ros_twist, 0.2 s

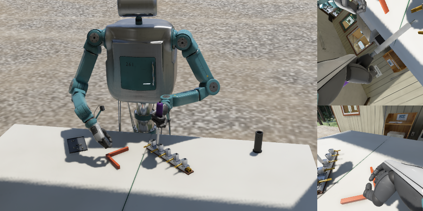R 441 -79 837, -31 57 -76, 95 26 -19, 2, tips 18 35 106, 18 59 108, 6 43 74. L 453 201 979, 81 59 -6, -59 79 -15, 0, tips 35 -64 103, 20 -37 68, 5 -37 67. Base. Camera 2022 437 1841, -89 -15 -43, -16 99 -2

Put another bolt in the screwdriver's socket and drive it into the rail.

right_twist: {linear: {x: 0.000, y: 0.000, z: 0.000}, angular: {x: 0.00, y: 0.00, z: 0.00}}
right_gripper: {position: 0.001}
right_thumb: {thumb_x: 0.000, thumb_y: 0.000, thumb_z: 0.000}
right_index: {index_x: 0.000, index_y: 0.000, index_z: 0.000}
right_middle: {middle_x: 0.000, middle_y: 0.000, middle_z: 0.000}
left_twist: {linear: {x: -0.005, y: 0.019, z: -0.043}, angular: {x: 0.18, y: -0.02, z: -0.03}}
left_gripper: {position: 0.000}
left_thumb: {thumb_x: 0.000, thumb_y: 0.000, thumb_z: 0.000}
left_index: {index_x: 0.000, index_y: 0.000, index_z: 0.000}
left_middle: {middle_x: 0.000, middle_y: 0.000, middle_z: 0.000}
cmd_vel: {linear: {x: 0.000, y: 0.000}, angular: {z: 0.00}}
